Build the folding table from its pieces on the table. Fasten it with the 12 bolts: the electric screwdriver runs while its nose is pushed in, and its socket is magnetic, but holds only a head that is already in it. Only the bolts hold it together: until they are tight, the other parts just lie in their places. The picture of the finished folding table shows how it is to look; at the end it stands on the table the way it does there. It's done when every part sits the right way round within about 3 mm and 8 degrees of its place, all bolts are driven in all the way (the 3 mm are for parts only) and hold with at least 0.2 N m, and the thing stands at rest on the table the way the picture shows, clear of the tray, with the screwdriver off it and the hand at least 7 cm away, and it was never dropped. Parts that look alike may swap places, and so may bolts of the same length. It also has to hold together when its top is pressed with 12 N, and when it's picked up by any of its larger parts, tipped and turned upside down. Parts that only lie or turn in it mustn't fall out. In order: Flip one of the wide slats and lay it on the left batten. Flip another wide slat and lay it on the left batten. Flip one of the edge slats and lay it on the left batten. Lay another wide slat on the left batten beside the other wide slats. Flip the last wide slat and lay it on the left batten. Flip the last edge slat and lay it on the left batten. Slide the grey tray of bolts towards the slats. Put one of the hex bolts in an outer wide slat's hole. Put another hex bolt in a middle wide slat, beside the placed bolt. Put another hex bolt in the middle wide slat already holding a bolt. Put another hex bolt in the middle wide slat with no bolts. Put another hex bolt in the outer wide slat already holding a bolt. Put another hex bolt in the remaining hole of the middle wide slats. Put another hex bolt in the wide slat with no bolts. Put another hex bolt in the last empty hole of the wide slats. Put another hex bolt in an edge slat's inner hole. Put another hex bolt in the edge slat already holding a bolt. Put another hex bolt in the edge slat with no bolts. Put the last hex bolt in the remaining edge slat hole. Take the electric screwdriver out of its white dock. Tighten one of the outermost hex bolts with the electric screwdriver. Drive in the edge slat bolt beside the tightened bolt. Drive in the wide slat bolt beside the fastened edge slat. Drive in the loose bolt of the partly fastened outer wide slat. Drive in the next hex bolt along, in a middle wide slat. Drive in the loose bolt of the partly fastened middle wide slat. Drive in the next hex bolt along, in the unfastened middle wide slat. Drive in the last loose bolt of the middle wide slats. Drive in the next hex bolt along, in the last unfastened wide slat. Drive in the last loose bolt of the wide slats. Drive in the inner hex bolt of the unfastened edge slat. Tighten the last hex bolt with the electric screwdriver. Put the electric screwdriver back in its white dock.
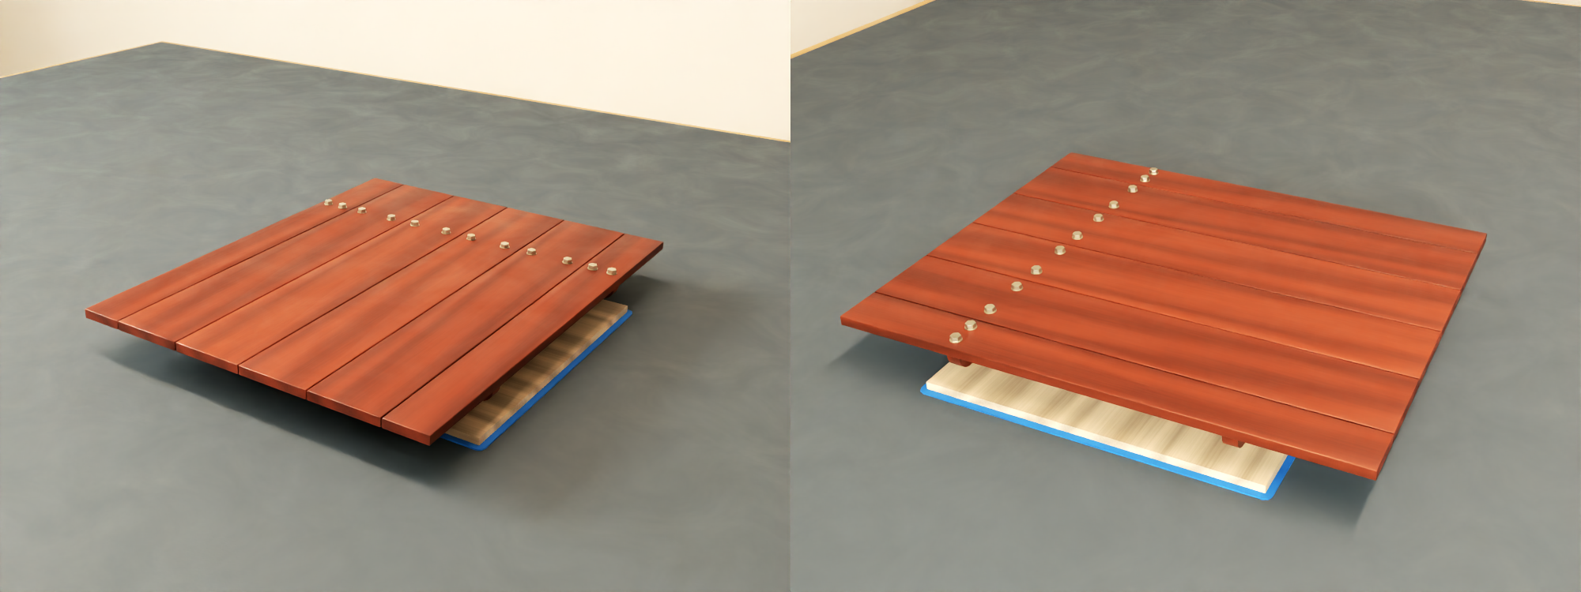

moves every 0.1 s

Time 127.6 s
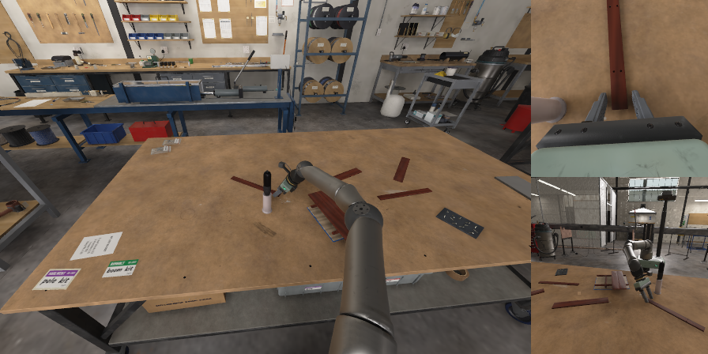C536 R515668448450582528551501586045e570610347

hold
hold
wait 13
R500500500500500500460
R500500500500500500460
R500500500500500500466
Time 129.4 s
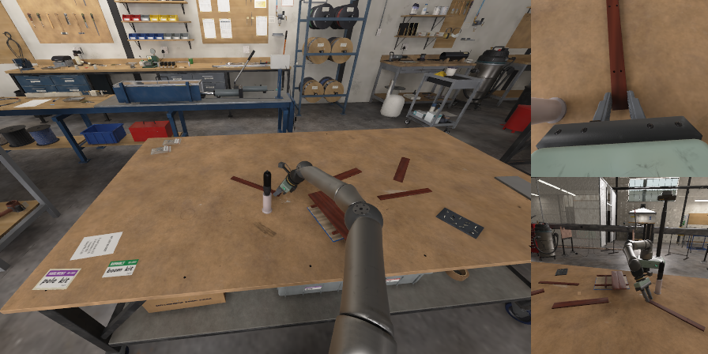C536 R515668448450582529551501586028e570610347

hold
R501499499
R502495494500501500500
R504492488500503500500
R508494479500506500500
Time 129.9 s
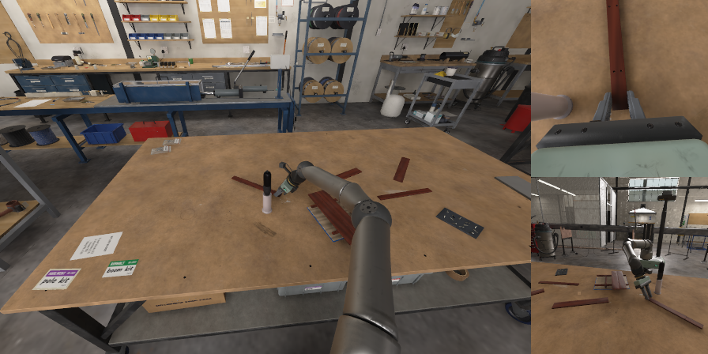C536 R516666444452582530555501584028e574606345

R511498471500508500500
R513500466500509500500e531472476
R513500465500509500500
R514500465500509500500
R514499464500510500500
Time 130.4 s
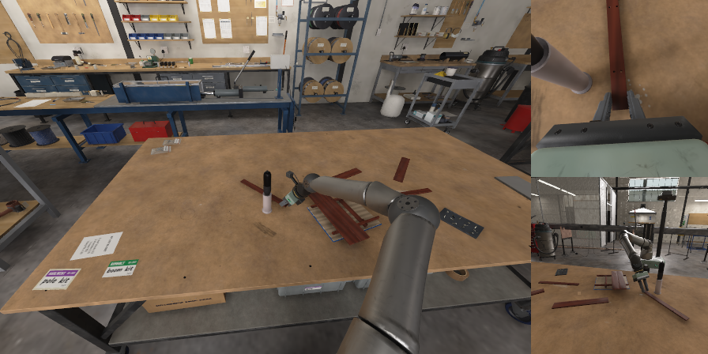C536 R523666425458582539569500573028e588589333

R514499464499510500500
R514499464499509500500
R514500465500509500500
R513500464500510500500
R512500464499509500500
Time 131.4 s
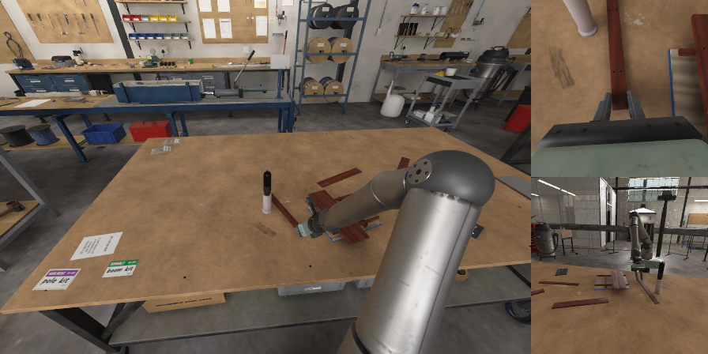C536 R538666385475582552591501542028e570547311

R513500470499509499500
R510502474500508500500
R507505483500505500500
R503507492500502500518
R501505497
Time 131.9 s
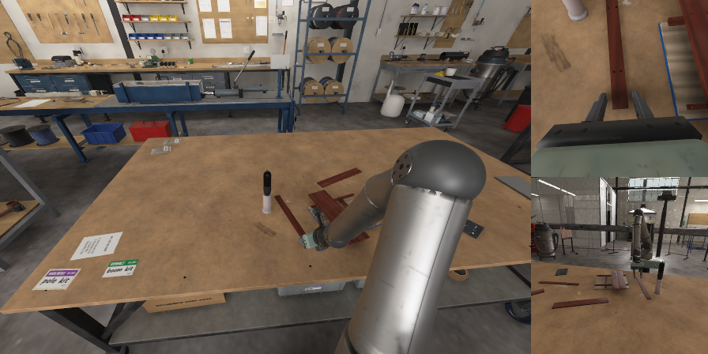C536 R542668376480582554594501533046e561542309

hold
R500500500
hold
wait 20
R500496500
R500487500
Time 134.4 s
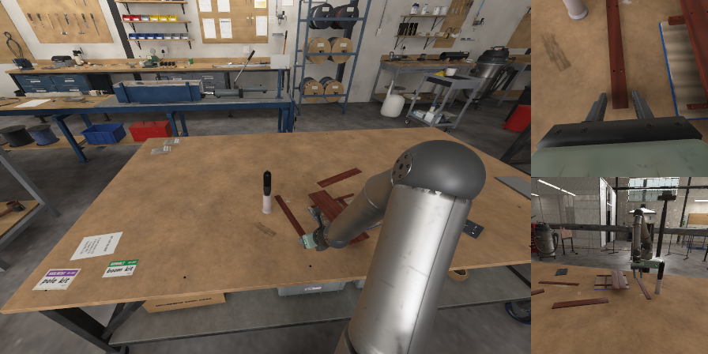C536 R542668376480582554594501533046e561541308

R499480500497500499500
R500479498490500496500
R503482497484500493500
R505489495479500492500
R504497494476500491500
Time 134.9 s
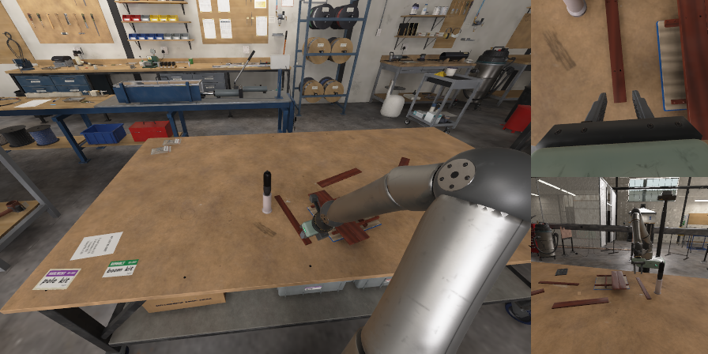C536 R542658375488593535594500533046e571540299

R502500492475499490500
R501505492477499491500
R501517494484500494500
R501526497491500497500
R501526498
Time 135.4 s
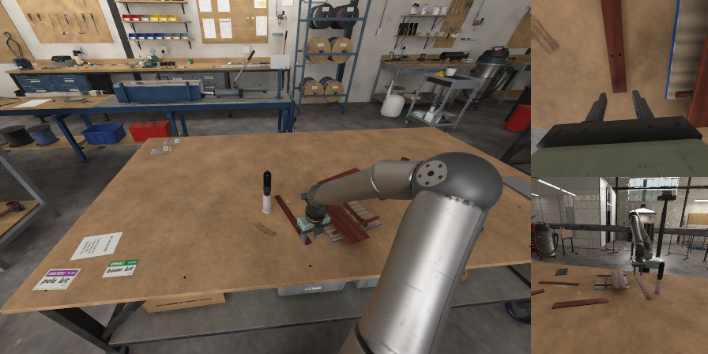C536 R543665374501600501594499534046e572549312

R501520500
R500511500
R500505500
hold
hold
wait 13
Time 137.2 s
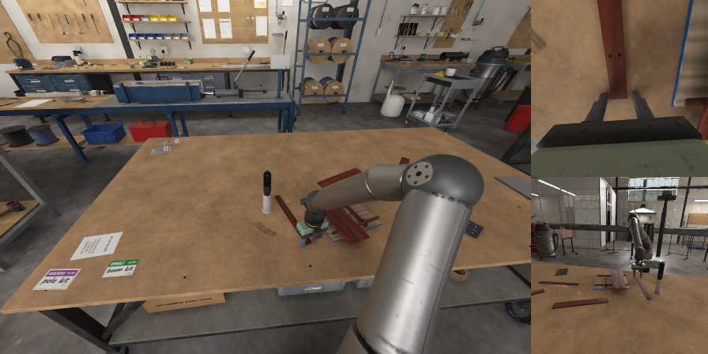C536 R543670374501600501594499534046e572551315

R500502499500500500496
hold
R500502500500500500496
hold
R501502500500500500496
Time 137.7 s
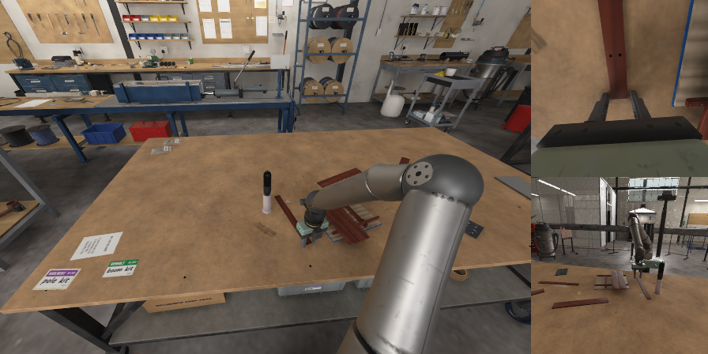C536 R543670374501600500594499534039e572551315

hold
R500502500500500500496
hold
R500502500500500500496
hold
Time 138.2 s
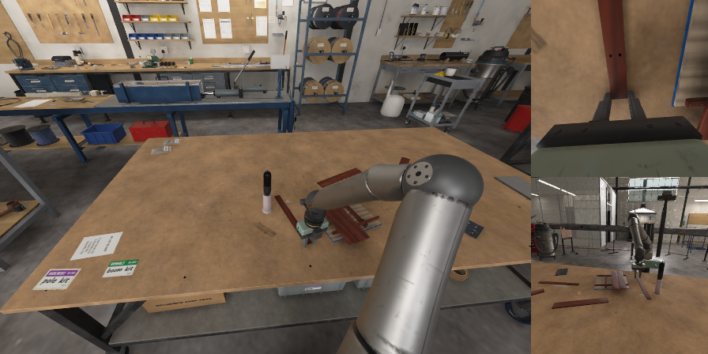C536 R543670374501600500594499534029e572551315

R500502500500500500496
hold
R500502500500500500496
R500502500500500500505
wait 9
R501496499500500500509
R501485498e502494489
R501470497
R501458494
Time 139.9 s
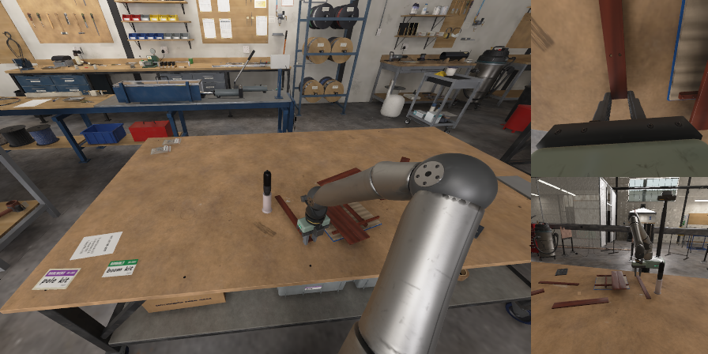C536 R543663373501600500594499534029e572548310

R502452490500500500509
R505450487e493475463
R506451485
R506453483
R505455483
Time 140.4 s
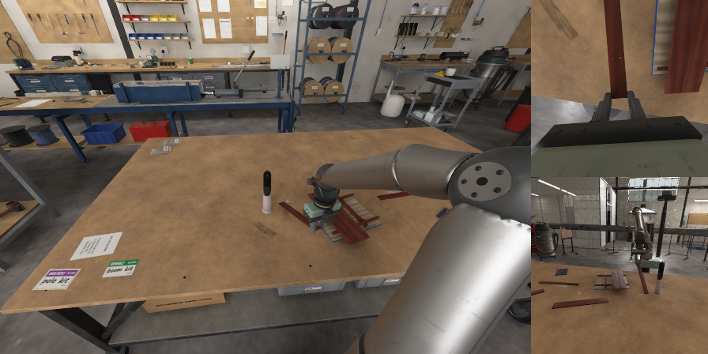C536 R546637365501600501594498534029e566534290

R505453485
R503452493e479487473
R498453507
R493458522
R487466534
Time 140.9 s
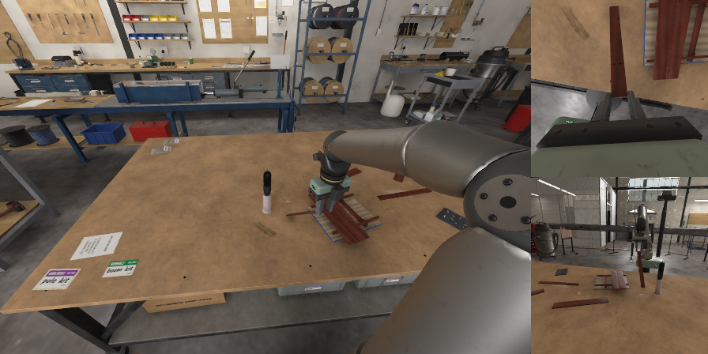C536 R545611366501600501594499534029e557528279

R485472542
R484477545
R482481547
R482485549e505526550
R482490549
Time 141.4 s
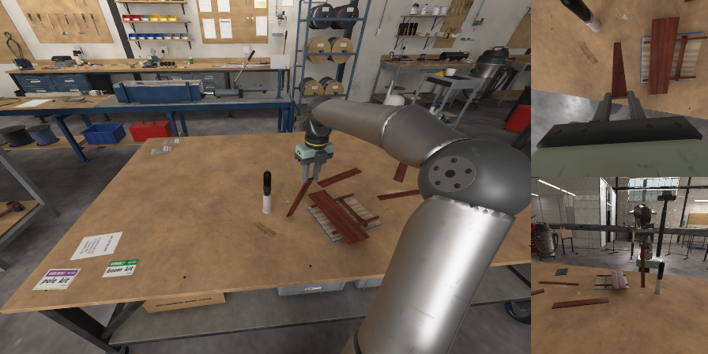C536 R536598389501600500594499534029e563538302

R482494546
R503502490500500500500
hold
hold
hold
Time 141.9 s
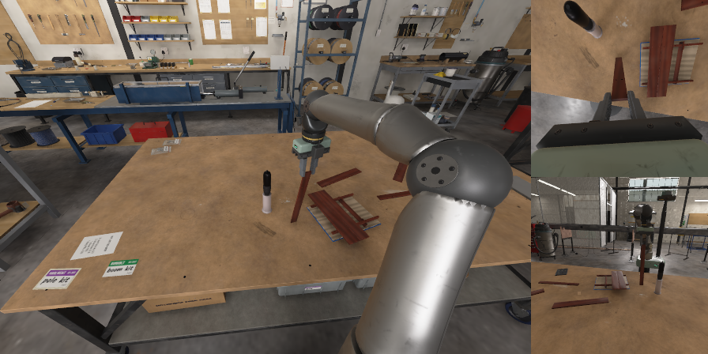C536 R535596392501600500594499534029e562539304

hold
hold
hold
hold
hold
hold
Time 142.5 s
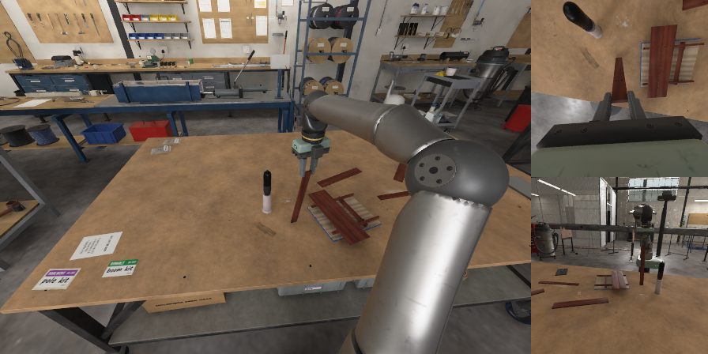C536 R535597392501600500594499534029e562540304

hold
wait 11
R500500500500500500517
hold
hold
hold
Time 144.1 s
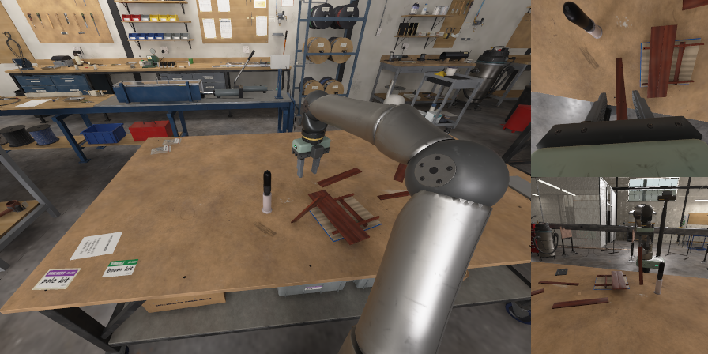C536 R535597392501600500594499534046e562540304

hold
hold
hold
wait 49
R500503500500500500520
R500512501
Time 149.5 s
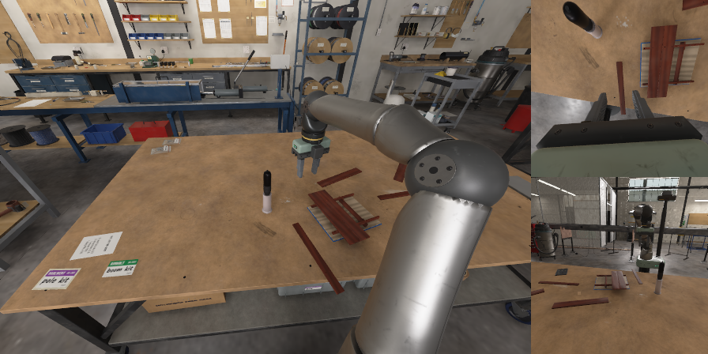C536 R535597392501600500594499534047e562540304

R500522501
R500533502e508507507
R500542502
R499546504
R497546503
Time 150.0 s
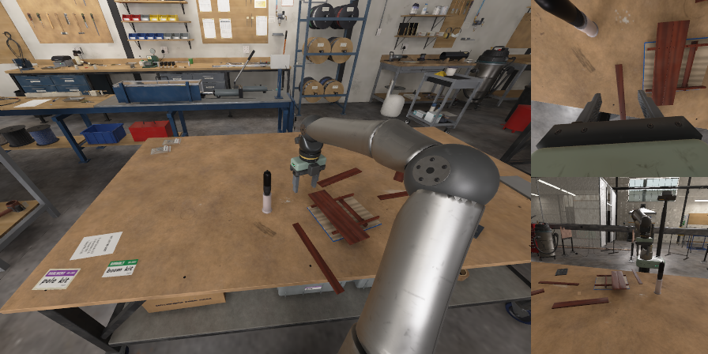C536 R535616393501600500594499534066e565544309

R498546502e507512514
R500546501
R500547502501500500500
R500547503
R500545503e505519518
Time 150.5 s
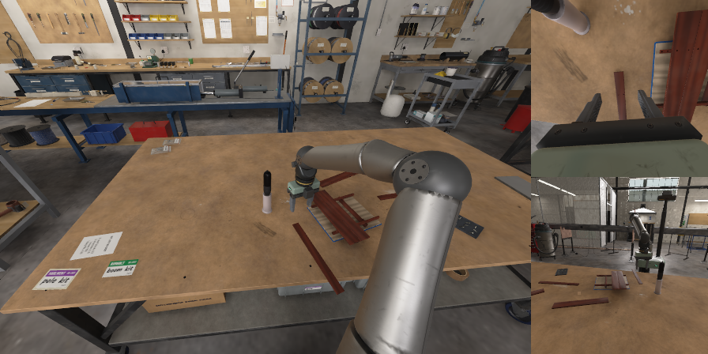C536 R535640394501600500594499534066e568551317

R499541503
R500531502
R500520501
R500510500
hold
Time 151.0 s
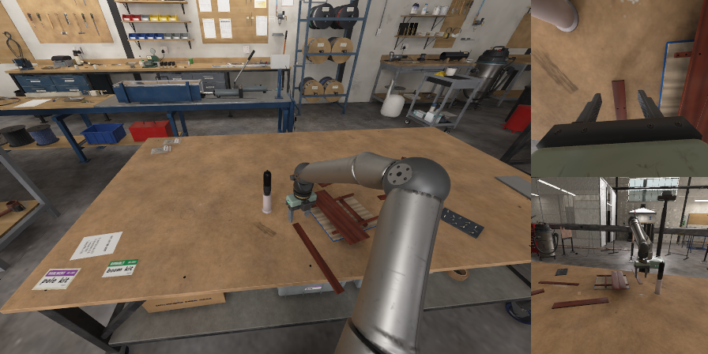C536 R534657396501600500594499534066e569558323

hold
R500500500
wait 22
R499504502
R498510505
R497517506
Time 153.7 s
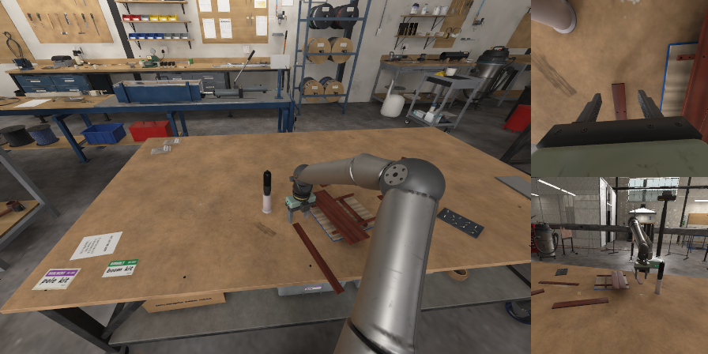C536 R534659397501600500594499534066e569559325

R497522506
R497523504500500500497
R499519502500500500509e501511508
R499512500500500500497
R500507500
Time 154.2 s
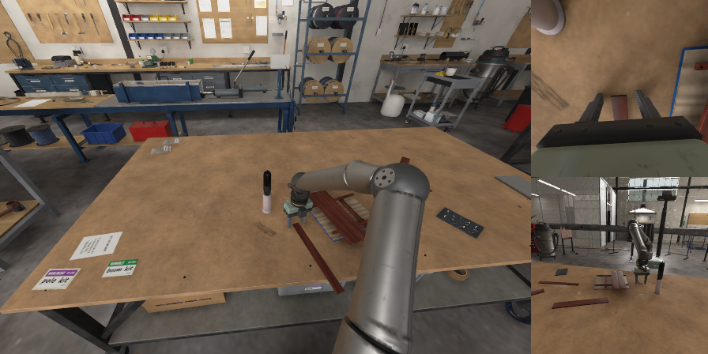C536 R533670398501600500594499534060e568565330

R500503500501500500497
hold
R500503500500500500497
hold
hold
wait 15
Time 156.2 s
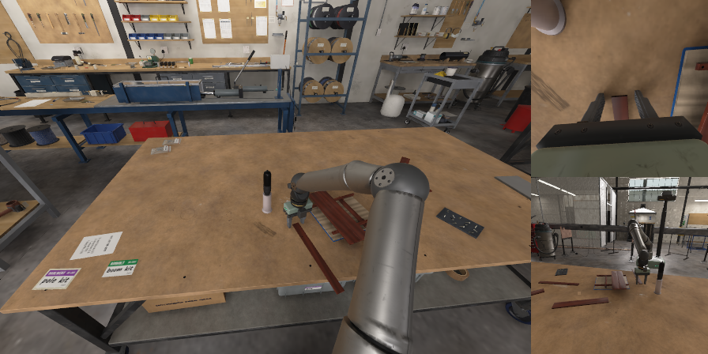C536 R533670398501600501594499534054e568565330

R501503500500500500496
hold
R500503500500500500496
hold
R501503500500500500496
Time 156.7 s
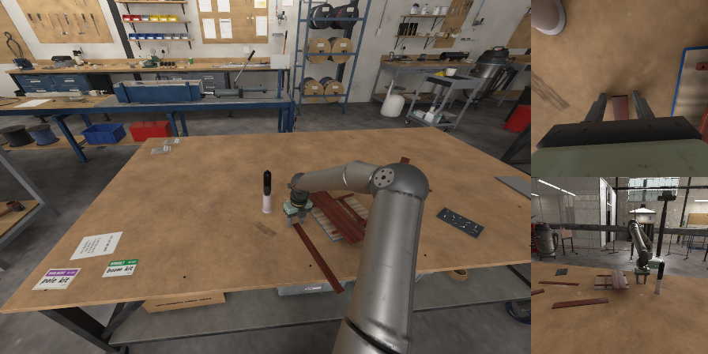C536 R533670398501600500594499534048e568565330

hold
R501503500500500500496
hold
R501503500500500500496
hold
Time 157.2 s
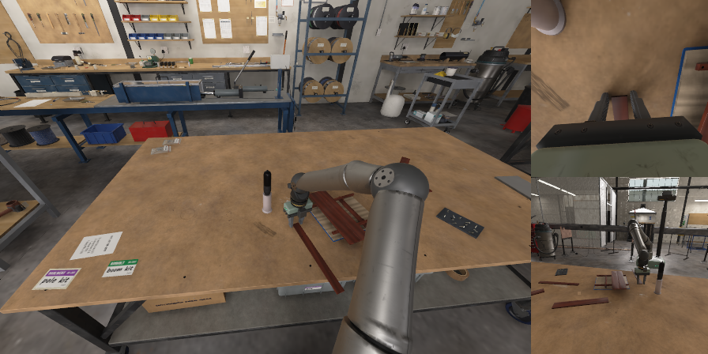C536 R533670398501600500594499534039e568565330

R500503500500500500496
hold
R500503500500500500496
hold
R500503500500500500496
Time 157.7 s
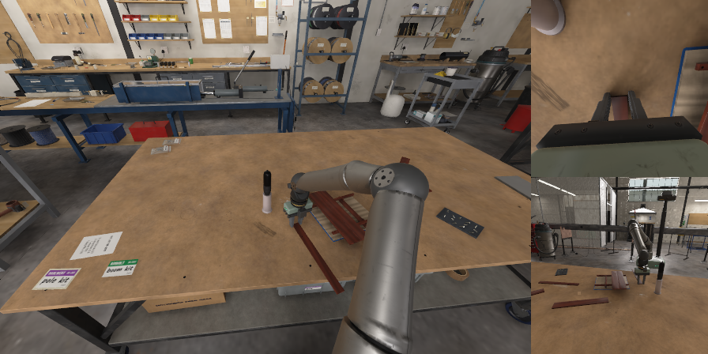C536 R533670398501600500594499534031e568565330

hold
R500503500500500500496
hold
R500503500500500500496
R500503500500500500505
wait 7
R500499500500500500509
R500488501
R499474503
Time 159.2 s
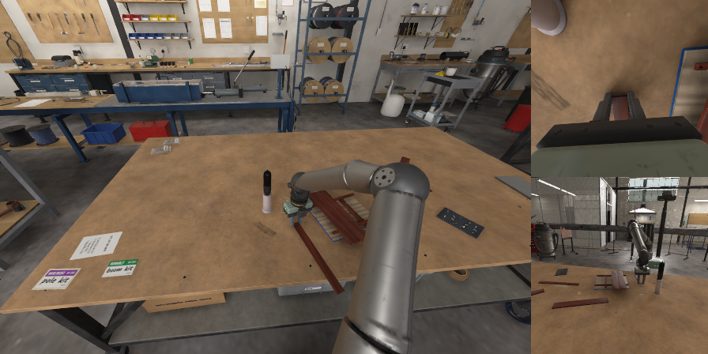C536 R533669398501600500594499534029e568564329

R498460505e499486489
R496452508500500500509
R495449513
R494451516
R494452517e492495500
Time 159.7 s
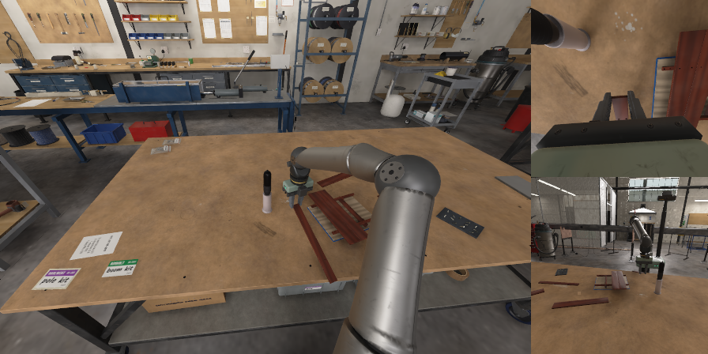C536 R531642404501600501594499534029e565557325

R494452516
R495452514
R496451508
R501452495
R507456481e502481478
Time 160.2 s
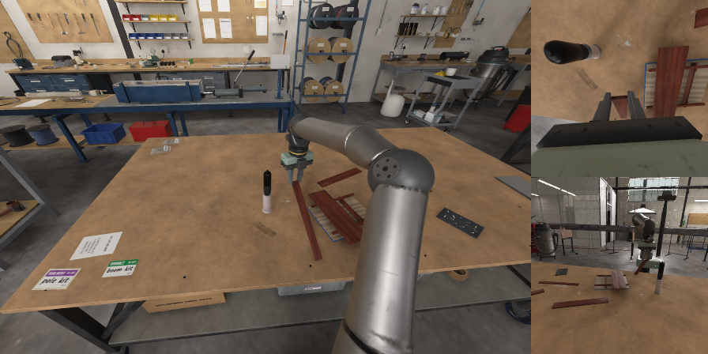C536 R529616408501600501594499534029e560552322

R513463470
R517472464
R518477460
R519481458
R519485457e499476454
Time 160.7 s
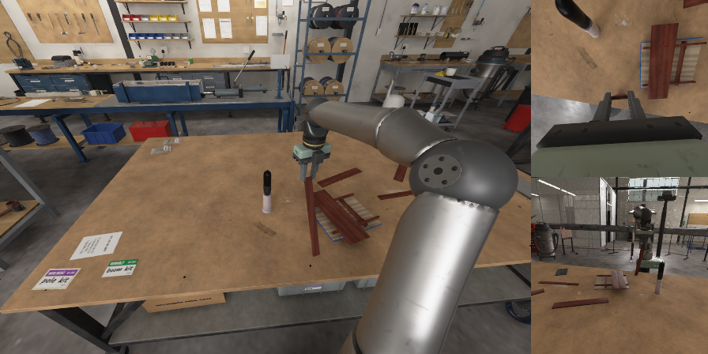C536 R536601391501600501594499534029e562537300

R519489455
R518492455
R515495458
R511497468
R508499480
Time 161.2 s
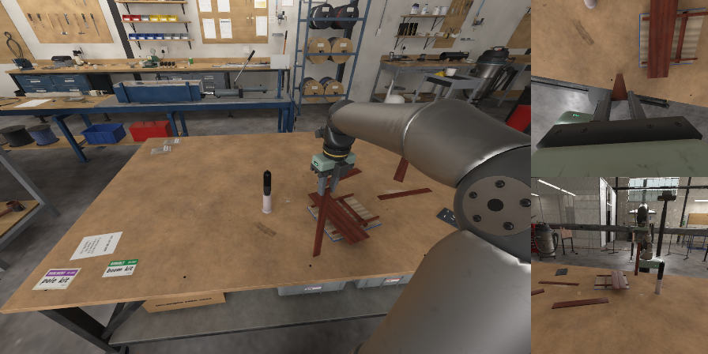C536 R546596366501600501594499534029e551526276

R504500492
hold
R500500500
hold
hold
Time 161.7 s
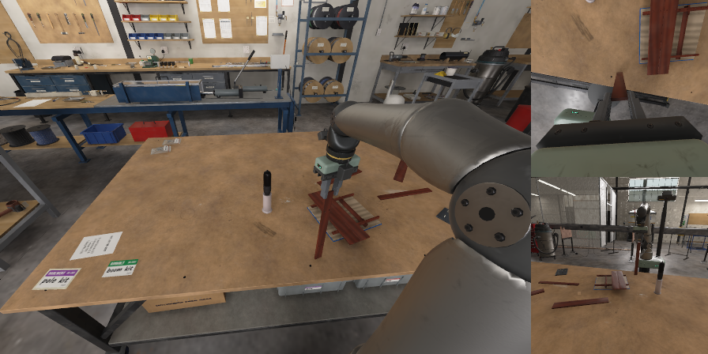C536 R547596364501600500594499534029e549526274

hold
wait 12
R499492500500499500500
R499481499500498500500
R497477497501490501500
R493482494503478502500
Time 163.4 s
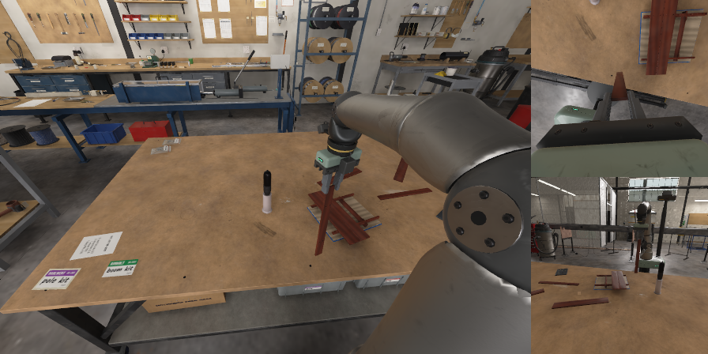C536 R546589363501600501591499540029e545525272

R490490493504470503500
R489498492504468503500
R491502492503467504500
R490503492503467505500e478500496
R492504492503467506500
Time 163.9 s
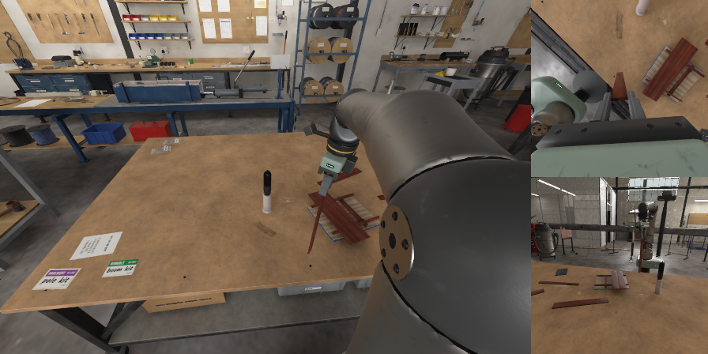C536 R540588359491599506552499585029e529524267

R494505492503468506500
R507509493503477509500
R524517494502489512500
R536521494502497514500
R538521494503500515500
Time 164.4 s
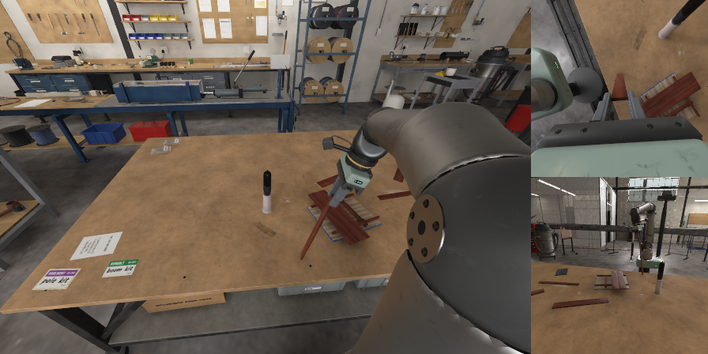C536 R546593355474596505521500598029e538524268

R538520494503500512500
R542520493501500507500
R543522491500500503500
R544524491e537508500
R543527491500500497500
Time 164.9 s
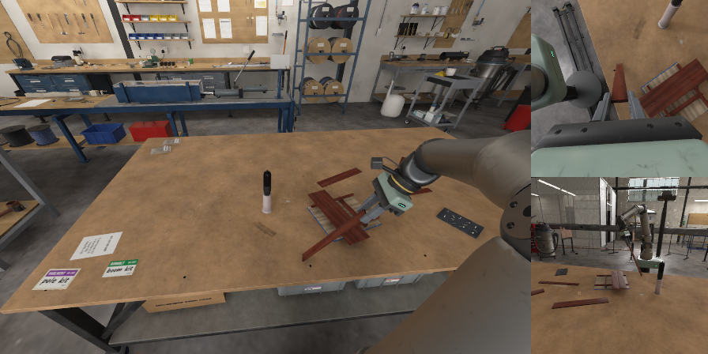C536 R572606350458591508520501598029e559527270

R542530492499500494500
R539532492498500491500
R538533493498500490500
R535536494498500490500
R532539495499500490500
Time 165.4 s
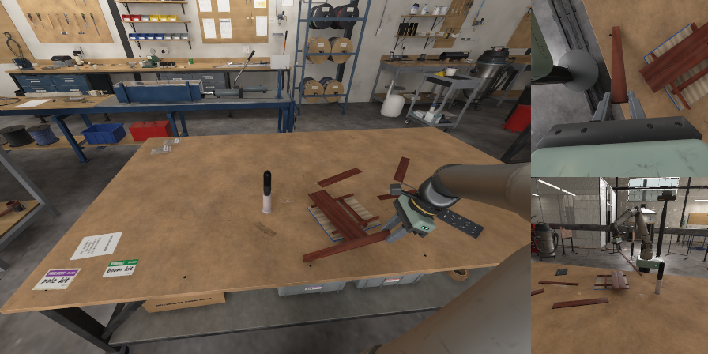C536 R593624346471596505520500598029e573532272

R527542496499500489500
R523544496498500489500
R520546497498500489500
R518546498499500490500
R514546499499500490500
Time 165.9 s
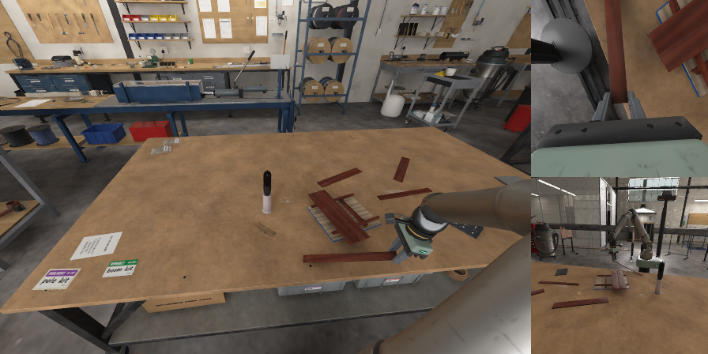C536 R605649344489599503520499598029e583539279

R511545499499500491500
R507537499499500493500e511513517
R504527499
R502519500500500497500
R502515500
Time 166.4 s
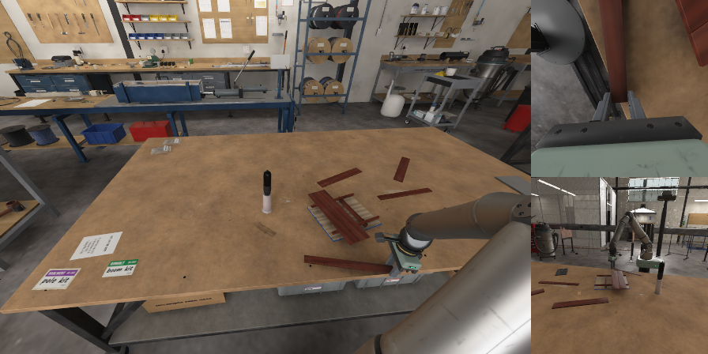C536 R609667343499600501520499598029e588545287

R501509500
R500504500
hold
hold
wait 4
R500501500500500500517
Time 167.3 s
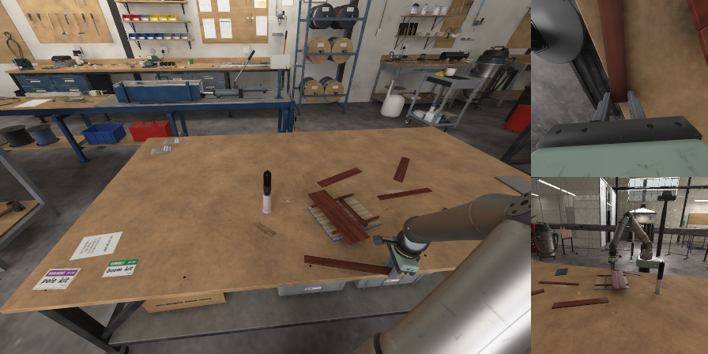C536 R609670343500600501520499598029e589546289

hold
hold
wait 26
R499500501
R494495502
R486490502
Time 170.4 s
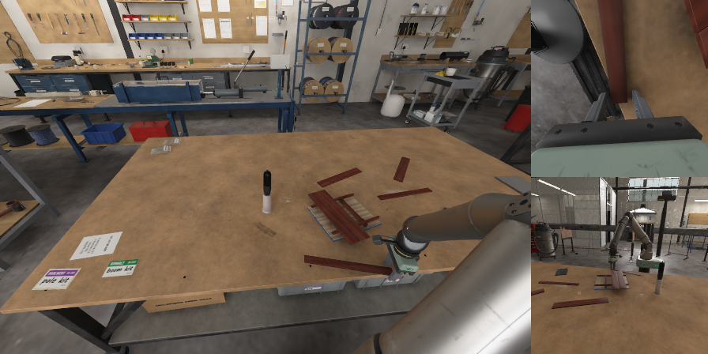C536 R608669344500600501520499598046e588546288

R472492504
R460497507
R455500507
R457501506
R467503505
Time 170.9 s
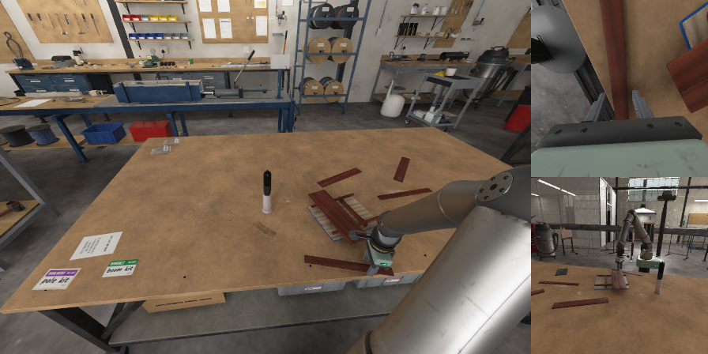C536 R590667346501600501520498598046e578541292

R478505504
R490505502
R497504501
hold
hold
